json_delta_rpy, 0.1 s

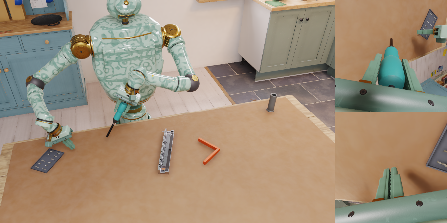R 360 -369 58, 0 41 -91, -20 -89 -40, 2. L 369 -104 236, 0 -50 -87, -35 -81 47, 37. Base. Camera 1577 -175 1108, -78 20 -60, 26 97 -1

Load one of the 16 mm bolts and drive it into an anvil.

{"right": {"position": {"x": 0.5, "y": 14.8, "z": -0.4}, "rotation": {"roll": 2.8, "pitch": 3.7, "yaw": -6.5}, "grip": 0.00}, "left": {"grip": 0.25}}
